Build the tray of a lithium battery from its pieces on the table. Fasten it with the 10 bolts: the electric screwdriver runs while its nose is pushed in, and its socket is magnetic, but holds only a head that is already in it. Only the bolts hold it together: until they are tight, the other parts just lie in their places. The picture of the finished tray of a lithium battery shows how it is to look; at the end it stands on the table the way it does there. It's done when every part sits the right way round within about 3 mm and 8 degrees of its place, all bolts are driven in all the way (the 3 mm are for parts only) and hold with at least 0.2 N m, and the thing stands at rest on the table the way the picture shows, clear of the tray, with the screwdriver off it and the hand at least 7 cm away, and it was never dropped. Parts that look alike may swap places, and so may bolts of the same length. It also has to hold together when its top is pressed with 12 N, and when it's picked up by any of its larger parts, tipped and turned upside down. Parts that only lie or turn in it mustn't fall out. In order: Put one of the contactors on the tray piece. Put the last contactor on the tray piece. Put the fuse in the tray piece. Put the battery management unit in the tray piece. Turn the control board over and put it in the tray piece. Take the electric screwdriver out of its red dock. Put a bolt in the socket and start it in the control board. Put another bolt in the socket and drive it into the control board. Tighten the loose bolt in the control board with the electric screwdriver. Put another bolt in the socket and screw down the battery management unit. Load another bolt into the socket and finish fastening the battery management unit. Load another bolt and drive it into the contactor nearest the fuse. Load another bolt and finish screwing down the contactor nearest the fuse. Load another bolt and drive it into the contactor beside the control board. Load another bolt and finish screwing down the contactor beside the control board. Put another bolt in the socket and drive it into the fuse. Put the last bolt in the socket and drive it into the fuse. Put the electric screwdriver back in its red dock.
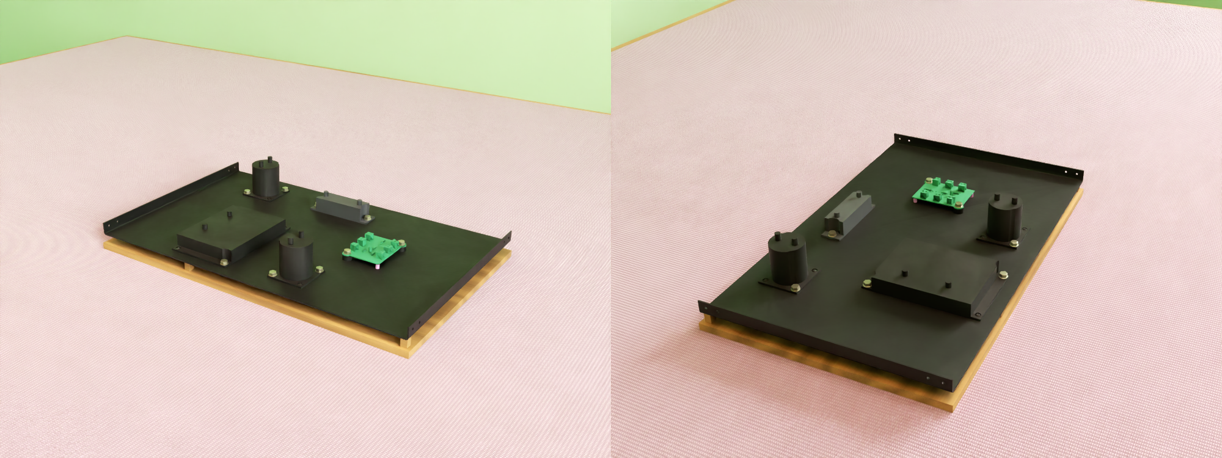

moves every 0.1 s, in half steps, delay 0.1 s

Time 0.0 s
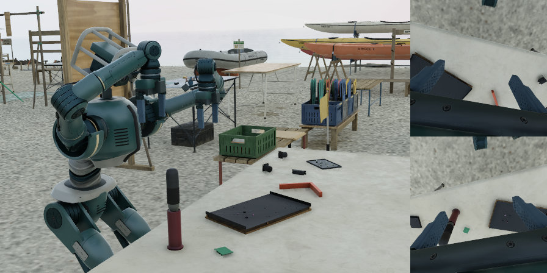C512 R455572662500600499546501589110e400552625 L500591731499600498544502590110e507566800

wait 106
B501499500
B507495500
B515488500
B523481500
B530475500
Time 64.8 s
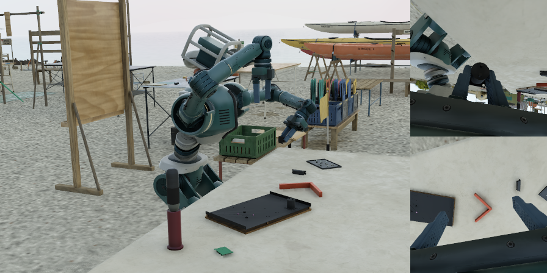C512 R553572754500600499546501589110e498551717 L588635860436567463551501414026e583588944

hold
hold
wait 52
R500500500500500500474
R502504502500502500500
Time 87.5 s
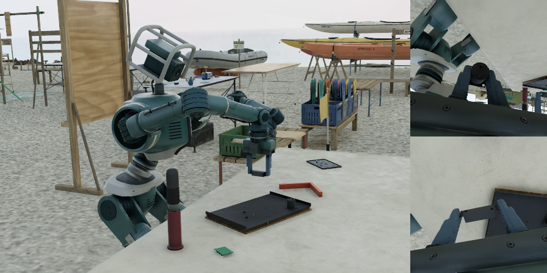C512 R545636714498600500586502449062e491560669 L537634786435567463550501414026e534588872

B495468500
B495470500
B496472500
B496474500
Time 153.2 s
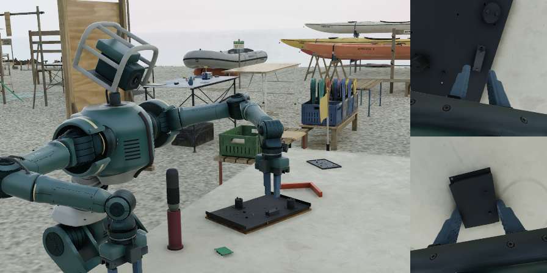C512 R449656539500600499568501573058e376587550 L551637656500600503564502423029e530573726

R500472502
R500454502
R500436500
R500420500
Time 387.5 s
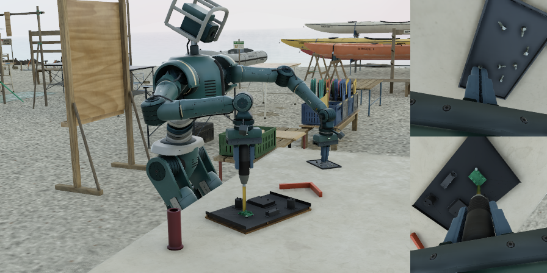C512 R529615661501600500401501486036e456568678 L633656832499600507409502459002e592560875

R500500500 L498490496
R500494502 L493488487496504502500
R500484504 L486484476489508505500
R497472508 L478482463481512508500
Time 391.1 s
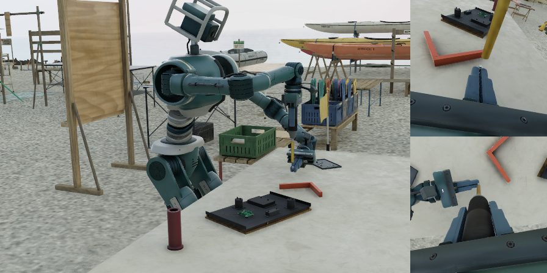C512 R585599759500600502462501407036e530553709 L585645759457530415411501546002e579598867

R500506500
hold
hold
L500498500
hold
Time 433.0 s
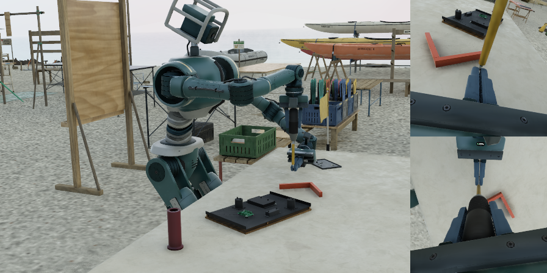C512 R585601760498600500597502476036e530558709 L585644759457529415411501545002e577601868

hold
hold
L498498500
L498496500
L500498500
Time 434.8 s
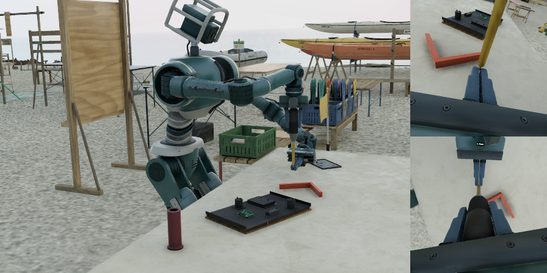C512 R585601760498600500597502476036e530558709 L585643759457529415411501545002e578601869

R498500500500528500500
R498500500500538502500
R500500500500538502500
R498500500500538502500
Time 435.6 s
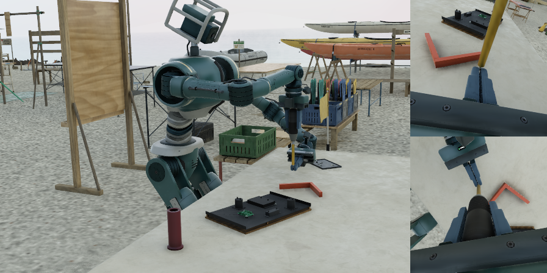C512 R585601760499600501577502437036e530559709 L585643759457529415411501546002e578601869

R500500498500538502500
R502500500500538502500
R502500502498538502500
R500500502498538500500
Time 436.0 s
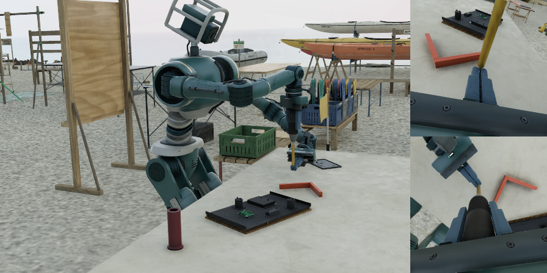C512 R586602760498600502557502418036e530559709 L585643759457529415411501545002e578601869

R498500502500538500500
R498500500500538500500
R496498502500538500500
R496500500500538500500
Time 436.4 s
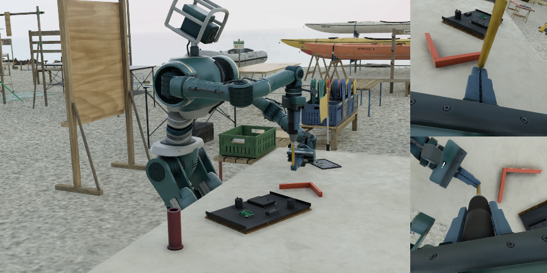C512 R586602760499600501532502405036e530559709 L585643759457530415411501545001e578601869

R498500500500538502500
R500500498500538502500
R500500500500538502500
R500500500500538500500
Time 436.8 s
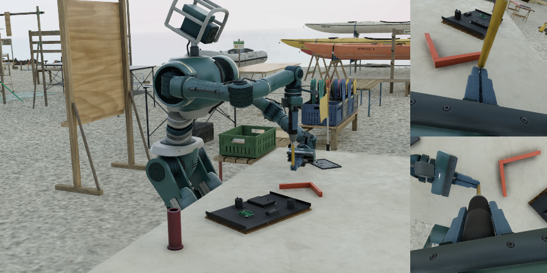C512 R585602760500600502505502400036e530560709 L585643759457530415411501545002e578601869

R500500500500538500500
R500500500500526500500
hold
hold
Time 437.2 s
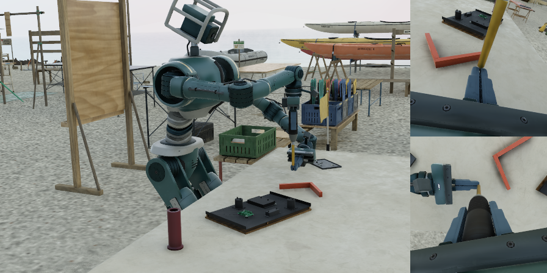C512 R585602759500600502480502402036e530560709 L585643759457530415411501545002e578601869

hold
Re500488498
hold
hold
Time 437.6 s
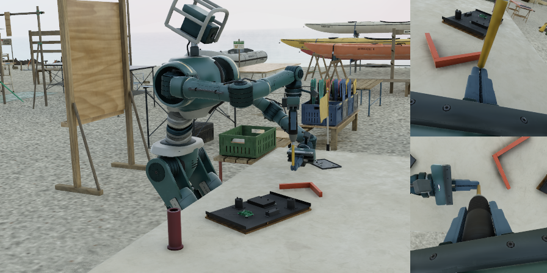C512 R585602759500600502479502402036e530559709 L585643759457530415411501545002e578601869

hold
hold
hold
L500498500498500500514
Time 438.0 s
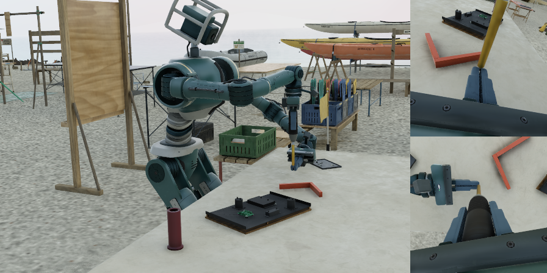C512 R585602759500600502479502402036e530558709 L585643759457530415411501545002e578602869

L500500500500500500506
hold
R500488500
R498476500
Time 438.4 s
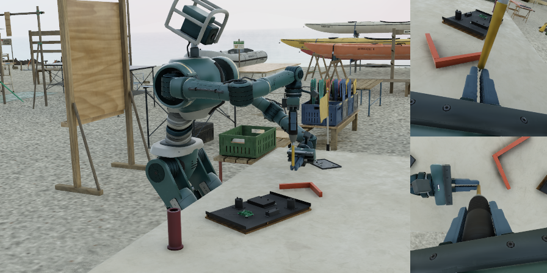C512 R585602759500600502480502402036e530559709 L585643759457530415411501545006e578602869

R498464502
R500462502
R502472500
R500486500
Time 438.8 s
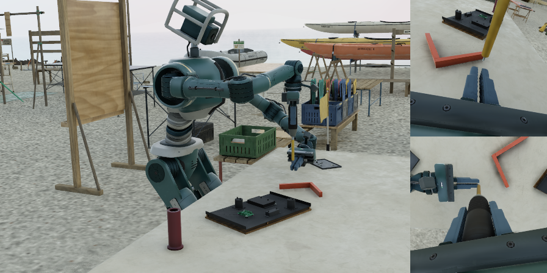C512 R585596759500600502479502402036e530556709 L585643759457530415411501545006e578602869

hold
hold
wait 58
L500500502500500498503
R495498493 L505500507501502494500
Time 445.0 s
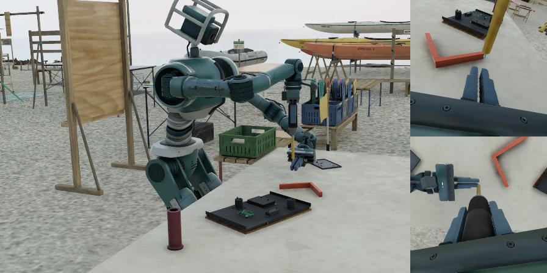C512 R585595759500600502480502402036e531555709 L585643759457530415411501545006e578602869

R490500485 L513500511503502488500
R479502470e477492471 L524502521508506479500
R470504459e466484458 L533504532511510469500
R458504443 L545506545514514459500
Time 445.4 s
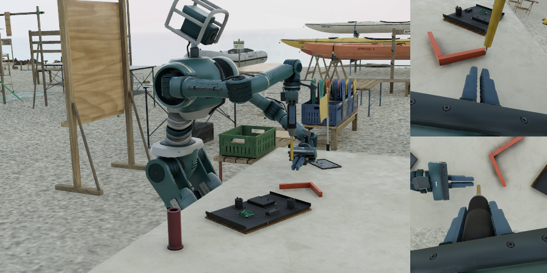C512 R583596756500600502480502402036e528555706 L588644762458536416412508547007e579599871

R449506432 L558506557520518450500
R442508419 L569508566524524442500
R439508415 L577506573527528441500
R435508412 L578506577531532441500
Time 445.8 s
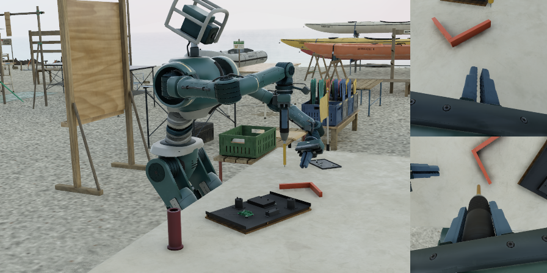C512 R573597743500600502480502402036e516555694 L599645773465560428426529560007e584589874

R435510412 L580506579532536443500
R437510413 L580504579534540445500
R437508413 L580502581536544450500
R437506413 L578500579539546454500
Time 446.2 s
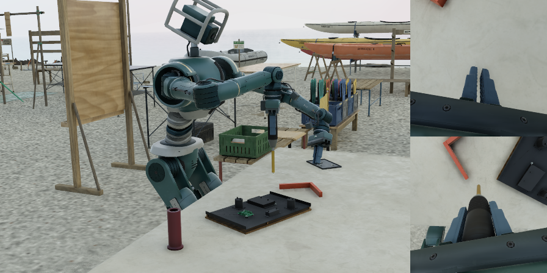C512 R560600724500600502480502402036e498557682 L616646789479585452459537583007e588579876

R437508413 L576502575541544460500
R437510413 L567506566536540466500
R439510417 L556508556531534473500
R442512423 L545510545526528479500
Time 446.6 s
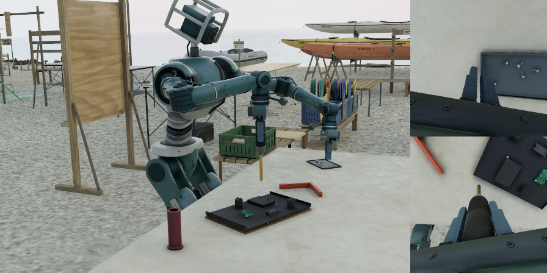C512 R546602706500600502480502402036e477558677 L632647805496598481497519598007e591572873

R447516432 L535514532522522484500
R458520443 L520516518513512491500
R469522456 L511514509506506497500
R481522472 L504512504502502498500
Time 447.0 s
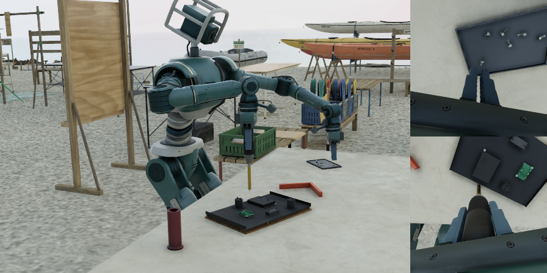C512 R535606692500600502480502402036e461558676 L639649812506600496514503599007e592571870

R490518485 L502508502
R495512493
R498508498
hold
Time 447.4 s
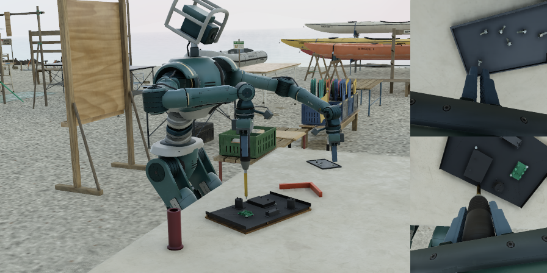C512 R532610687500600502480502402036e457559677 L640651813507600497515502599007e592572869

hold
hold
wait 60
L498502500
L498506500
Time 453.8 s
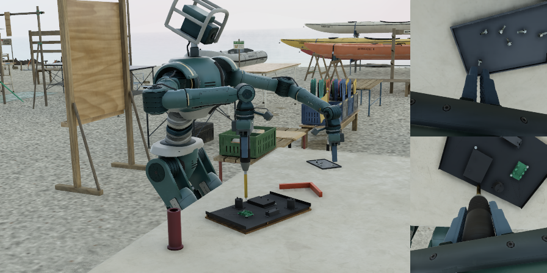C512 R532611687500600502480502402036e458559677 L640651813507600497515502599007e592572869

L500508500
L500510500
L500510500
L500510500
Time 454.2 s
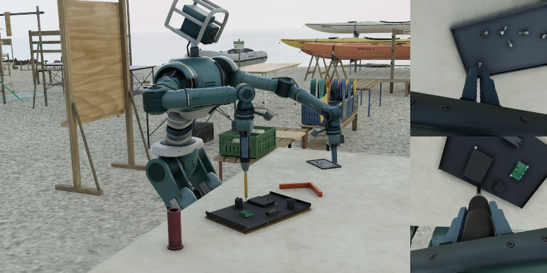C512 R532611687500600502480502402036e458559677 L640653813506600497515502599007e591572869

L500510500
L500510500
L500510500
L500508500
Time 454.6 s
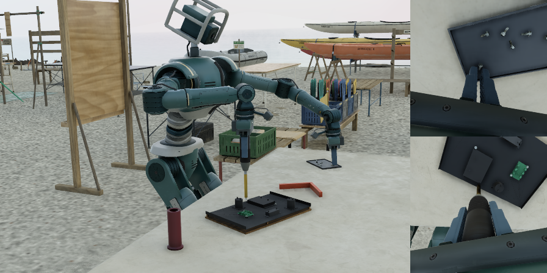C512 R532611687500600502480502402036e458559677 L640655813506600497515502599007e591574868

L500506502
L500504502
L500504500
hold
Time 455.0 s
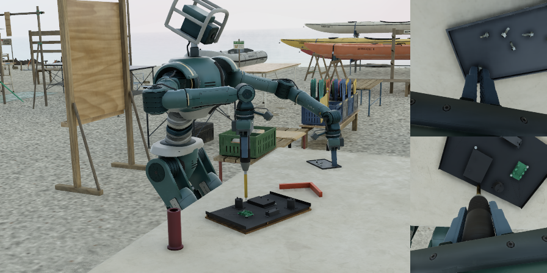C512 R532611687500600502480502402036e458559677 L640656813507600497515502599007e591574868

hold
L500502500500500500493
hold
hold
hold
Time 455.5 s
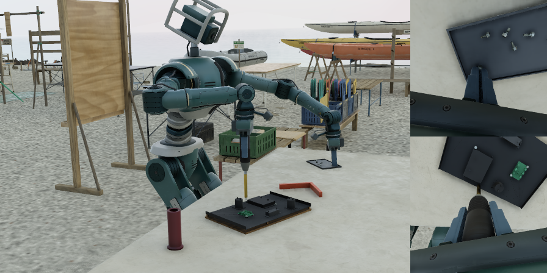C512 R532611687500600502480502402036e458559677 L640656813507600497515502599002e591574867

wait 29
R502500498
R504504496
R504504496
R502502498
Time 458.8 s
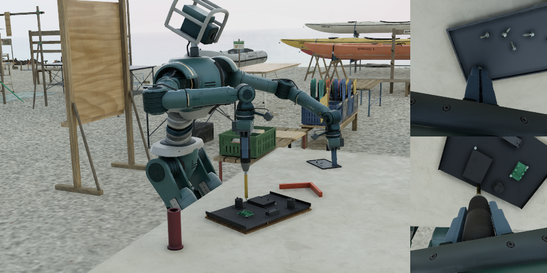C512 R533611687500600502479502402036e458559677 L640656813507600497515502599002e591574868

R500502500
R500502502
R500502502
R502502500
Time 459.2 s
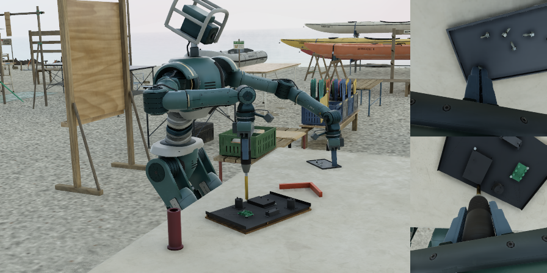C512 R533612687500600502479502402036e458559677 L640656813507600497515502599002e591574868

R502504500
R500504500
hold
hold
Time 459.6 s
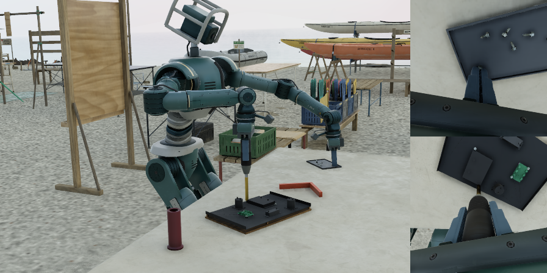C512 R533613687500600502480502402036e458560677 L640656813507600497515502599002e591574868

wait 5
R500500500
R500504500
R500508500
R500510500500500502500
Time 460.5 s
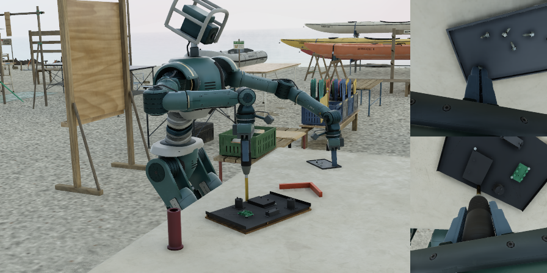C512 R533614687500600502479502402036e458560677 L640656813507600497515502599002e591574867

R500510500
hold
hold
R500508500
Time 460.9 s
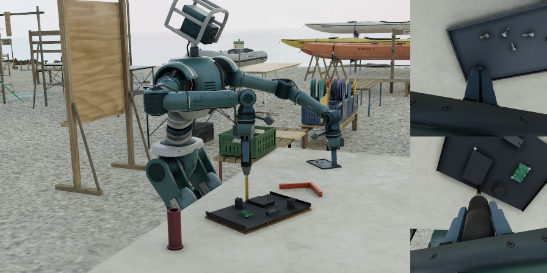C512 R533614687500600502479502402036e458560677 L640656813507600497515502599002e591574867

hold
hold
R498508500
hold
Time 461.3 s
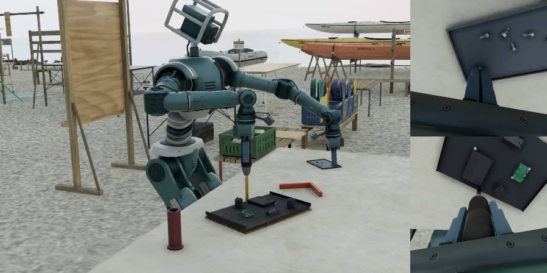C512 R533615687500600502480502402036e459560676 L640656813507600497515502599002e591574867

hold
hold
R500508500
hold
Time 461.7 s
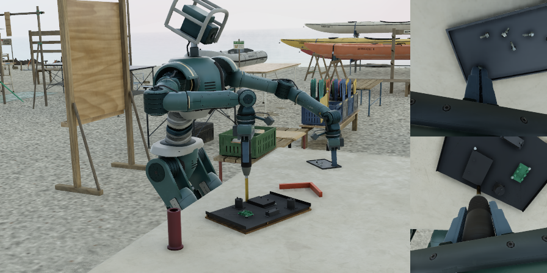C512 R533615687500600502480502402036e458560677 L640656813507600497515502599002e591574867

hold
R498508500
hold
hold
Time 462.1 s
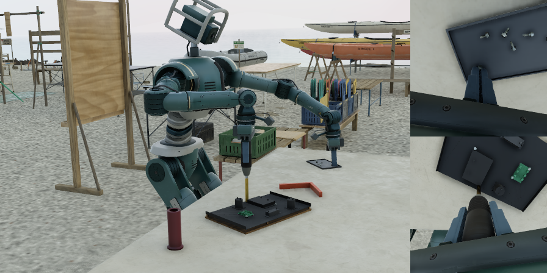C512 R533615687500600502480502402036e459560676 L640656813507600497515502599002e591574867

R500508500
hold
hold
R498508500
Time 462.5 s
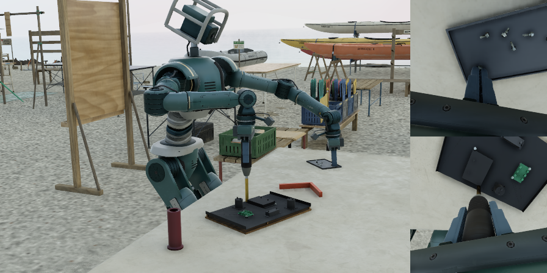C512 R533615687500600502480502402036e459560676 L640656813507600497515502599002e591574867

hold
R498510500
hold
R500508500
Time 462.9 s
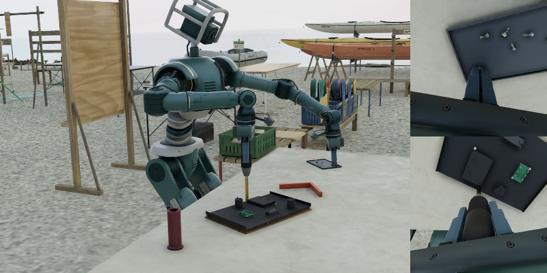C512 R533615687500600502480502402036e458560677 L640656813507600497515502599002e591574867

hold
hold
R498508500
hold
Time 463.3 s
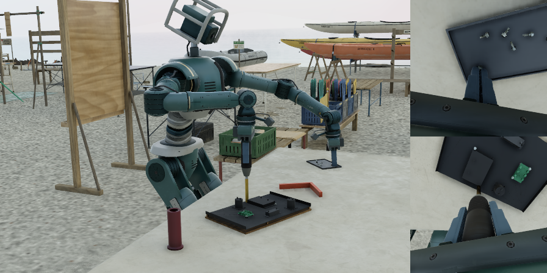C512 R533615687500600502480502402036e459560676 L640656813507600497515502599002e591574867

hold
hold
R500510500
hold
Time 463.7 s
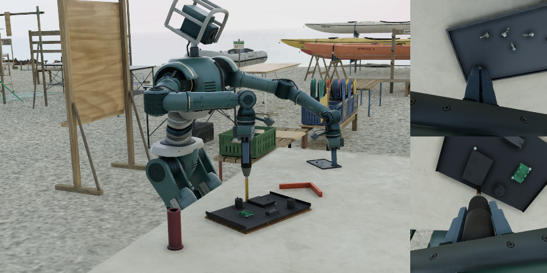C512 R533615687500600502480502402036e458560677 L640656813507600497515502599002e591574867

R498508500
hold
hold
hold
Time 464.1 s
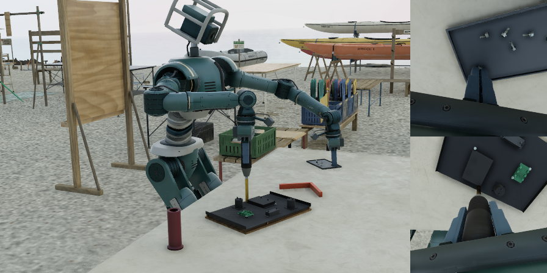C512 R533616687500600502480502402036e458560677 L640656813507600497515502599002e591574867

hold
Re501564506
Le502494498
hold
hold
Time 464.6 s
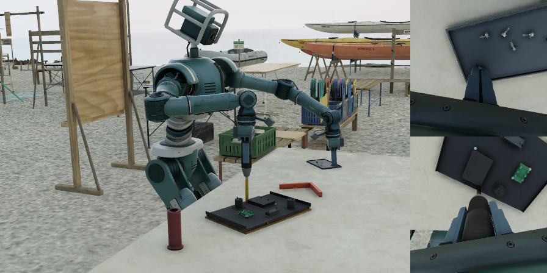C512 R533616687499600501480501402036e459567677 L639656813507600497515502599002e591574868

hold
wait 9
L500500498
R500506500 L500496498
R498500500 L496490496498498502500
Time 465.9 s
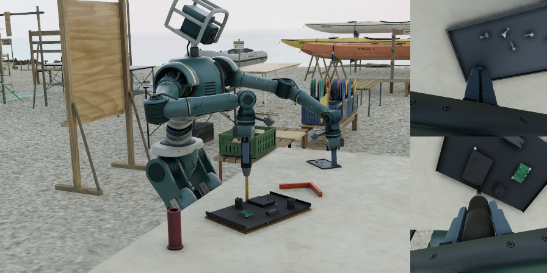C512 R533615687500600502480502402036e459567677 L639656813507600497515502599002e591574867

R498492500 L491484491494494503500
R498484504 L480482480487488509500
R501474508 L465480466480480514500
R506460517500498500500 L449482452474470521500
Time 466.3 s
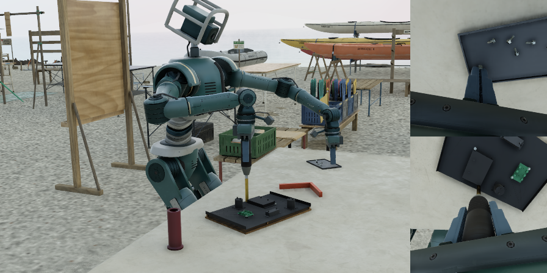C512 R533614687500600502480501402036e458567677 L637653810503600491508509599002e591573869

R515460528500494500500 L436484439466462531500
R524464539500492500500 L426488426462456538500
R537468552500490500500 L418492419459454544500
R545472565500486500500 L415494416458454550500
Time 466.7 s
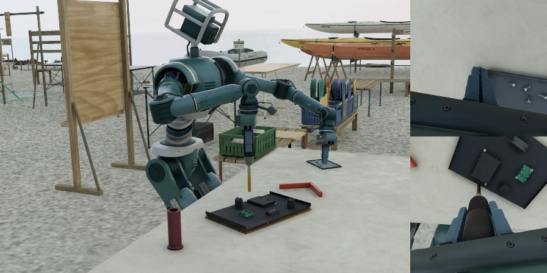C512 R537606693500600502484502401036e464567677 L623650796487593466476531592002e590576873

R554478578500484500500e582502505 L413494414462454554500
R557480583500484500500e586480507 L413492414463458558500
R561480583500484500500e587464512 L415488416467462563500
R561480583500482500500e591468518 L420486423469468565500
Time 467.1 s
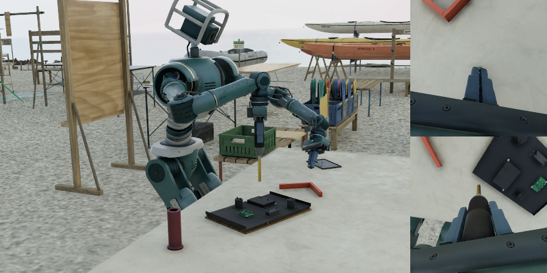C512 R548602709499600501495501400036e480567678 L605648778470571436436535569002e586585875

R563484585500482500500e590468526 L425488428471472563500e474560483
R561484585500482500500 L434492439476478556500
R563480585502482498500e586468540 L447488448481482546500
R561484585502482498500e582466543 L460496463488488535500
